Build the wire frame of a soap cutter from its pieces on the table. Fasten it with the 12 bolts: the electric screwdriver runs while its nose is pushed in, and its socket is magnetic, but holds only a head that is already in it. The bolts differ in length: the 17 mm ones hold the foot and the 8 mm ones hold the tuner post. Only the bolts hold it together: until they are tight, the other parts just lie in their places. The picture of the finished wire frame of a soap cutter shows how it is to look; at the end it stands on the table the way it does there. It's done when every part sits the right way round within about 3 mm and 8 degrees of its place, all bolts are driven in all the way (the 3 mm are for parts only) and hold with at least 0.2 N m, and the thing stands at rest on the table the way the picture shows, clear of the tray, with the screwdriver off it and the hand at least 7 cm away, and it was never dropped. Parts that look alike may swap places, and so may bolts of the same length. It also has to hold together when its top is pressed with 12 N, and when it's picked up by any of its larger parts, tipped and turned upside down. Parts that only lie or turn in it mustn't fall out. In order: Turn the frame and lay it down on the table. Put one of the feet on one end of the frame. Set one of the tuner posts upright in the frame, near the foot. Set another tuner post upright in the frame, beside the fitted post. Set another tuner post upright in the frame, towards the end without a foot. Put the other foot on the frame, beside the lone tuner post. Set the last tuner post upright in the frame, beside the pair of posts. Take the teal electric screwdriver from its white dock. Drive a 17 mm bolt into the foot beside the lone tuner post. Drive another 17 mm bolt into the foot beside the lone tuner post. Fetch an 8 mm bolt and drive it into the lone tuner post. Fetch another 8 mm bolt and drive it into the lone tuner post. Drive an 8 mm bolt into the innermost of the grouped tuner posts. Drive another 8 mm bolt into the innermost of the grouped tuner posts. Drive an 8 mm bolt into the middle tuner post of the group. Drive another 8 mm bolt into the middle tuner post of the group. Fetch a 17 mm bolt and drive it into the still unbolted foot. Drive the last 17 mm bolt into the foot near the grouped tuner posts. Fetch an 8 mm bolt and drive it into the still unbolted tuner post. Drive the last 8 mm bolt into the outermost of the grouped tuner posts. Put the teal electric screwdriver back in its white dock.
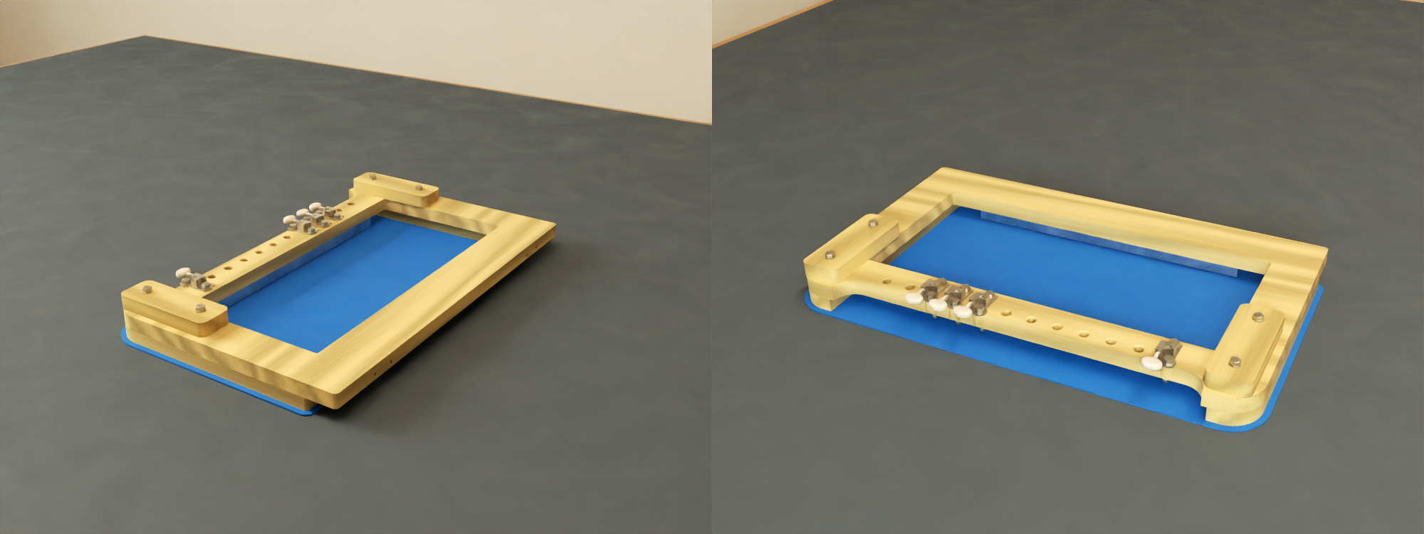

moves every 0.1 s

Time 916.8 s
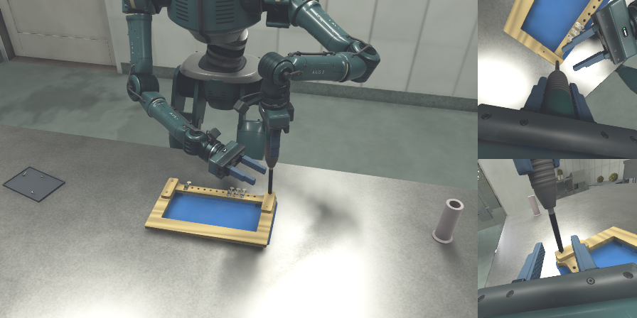C537 R514687479582514445445500417044e424670567 L520663473499600500482499598036e578626518

R500501500500500500462
R500501499501500501500 L500505500
R500502498502500503500
R500503497504499507500e482488480 L500506500
R499505497506499509500e480484475
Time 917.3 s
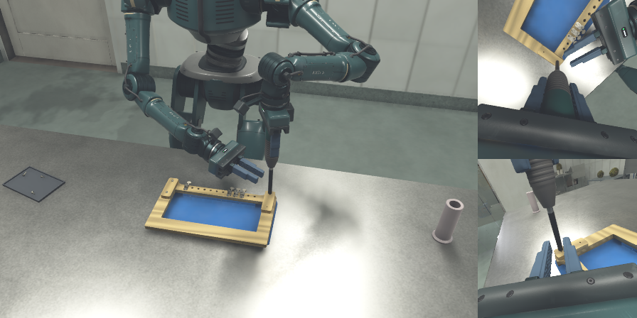C537 R514688478582520446445500416015e420667563 L520664473499600500482500598036e578626518

R498505496507500510500
R497506495509500512500
R497506494510500514500
R497507494511501515500
R496507494510501515500e508489486 L500506500
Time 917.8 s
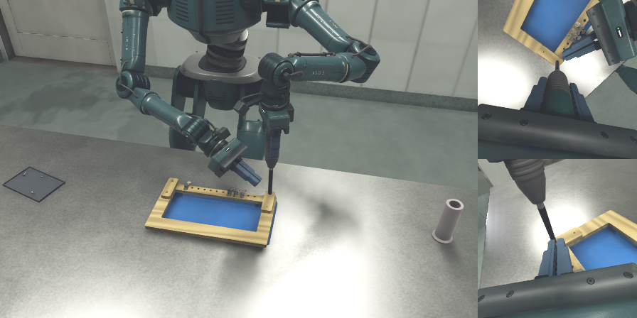C537 R513691476574546451445500416002e419662556 L520664473499600500482499598036e578626518

R496506495510500515500
R496507495510500515500
R497509496509500513500
R497513497507500511500
R498516499
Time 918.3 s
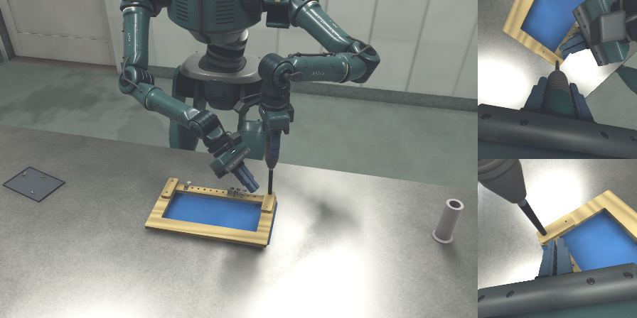C537 R512696474559570461445500416002e425655548 L520664473499600500482499598036e578626518

R499515499 L500506501
R500511500
R501506500
hold
L500506500
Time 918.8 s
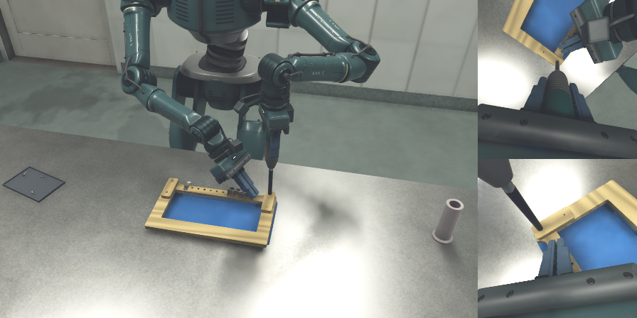C537 R511700473559571461445499416002e426655548 L520664473499600500482500598036e578626519

hold
hold
L500506500
hold
hold
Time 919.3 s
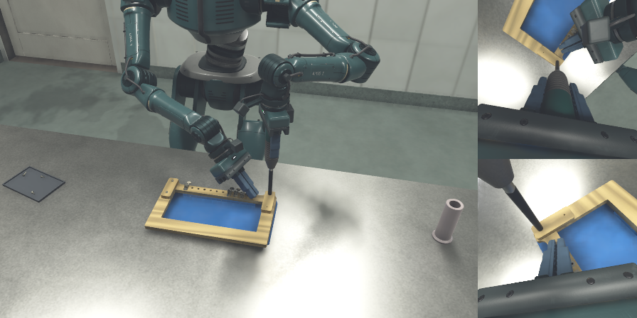C537 R511700473558571461445499416002e426655548 L520664473499600500482500598036e578626519

L500506500
hold
L500506500
hold
L500506500
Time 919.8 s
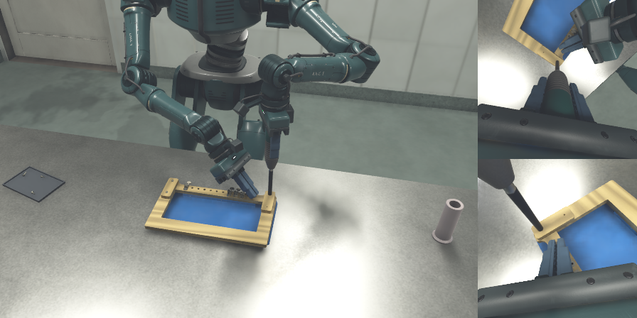C537 R511700473558571461445499416002e426655548 L520665473499600500482500598035e578626519

hold
hold
hold
hold
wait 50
L500502500
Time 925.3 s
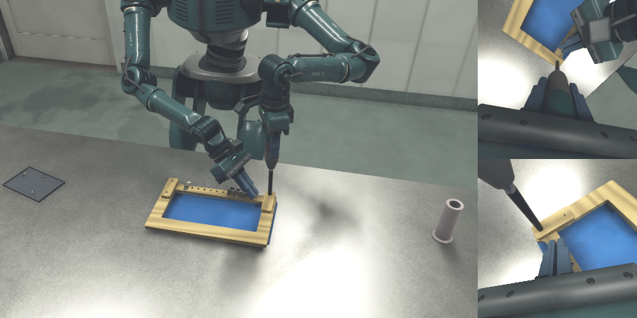C537 R511700473558571461445499416002e426655548 L520665473499600500482500598036e578626519

L500498500
L500493501e501494498
R500501500 L500488501e502489497
R499496500 L500476499e501480494
R496488502501501500509 L499468495e499473492
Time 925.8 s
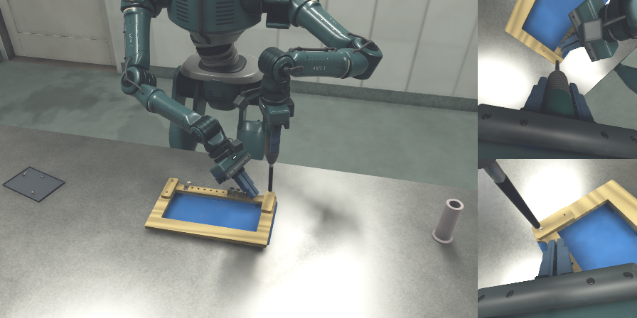C537 R511700474558571461445499416002e425655548 L520659473499600500482500598036e578621517

R486478505502502501500 L496467483e492469487
R475474507503502501500 L493472473
R462483508506504501500 L494480473
R454494509508506502500 L496488482e488488492
R451500511509506503500 L498494491
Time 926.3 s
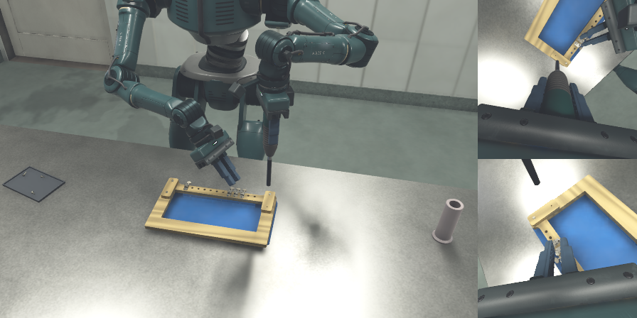C537 R496690477554576464440505420011e411655549 L518646462500600501482499598036e572611511

R450501511509506503500
R449503511509507503500
R450502510508507503500e470501514
R449501510508507503500
R450501510508507503500
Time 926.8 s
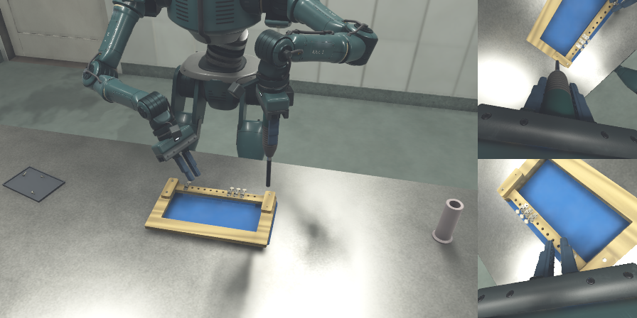C537 R469691482545584469430512430011e394655556 L518646461499600500482499598036e572610511

R448502511508507503500
R449501511508507503500
R450501510508507503500
R450501509507508504500
R448501510507508504500
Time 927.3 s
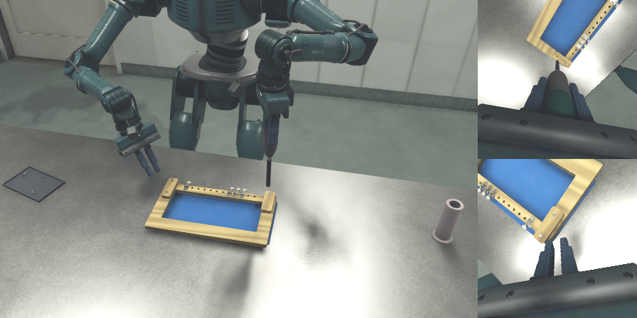C537 R444691486537590476421517441011e379651563 L518646461499600500482499598036e572610511

R449501510507507504500
R449501510507508504500
R450501509507508504500
R450501510507508504500
R450501510506508504500
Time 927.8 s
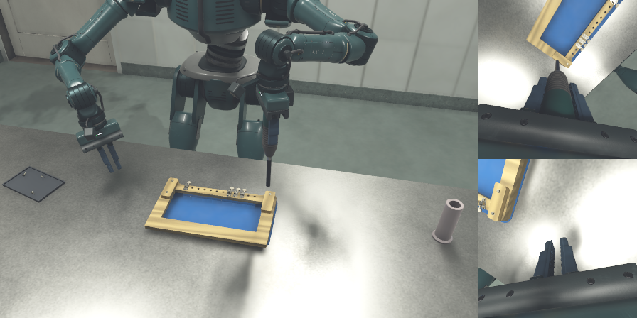C537 R416692491527595483412517456011e368645571 L518646461499600500482499598036e572610511

R450501511506508505500
R450500512506508505500
R450500511506508505500
R450500510505508505500
R450500510505508505500e492493509
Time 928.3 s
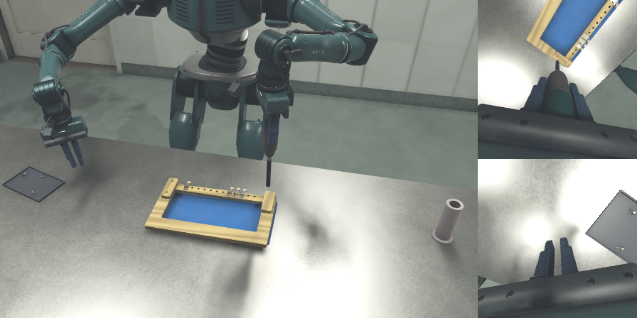C537 R388692496517598490405513472011e360639577 L518646461499600500482499598036e572610511

R449500511505509505500
R449500511505509505500
R449499510505509506500
R450501510505509506500
R451504510504508506500
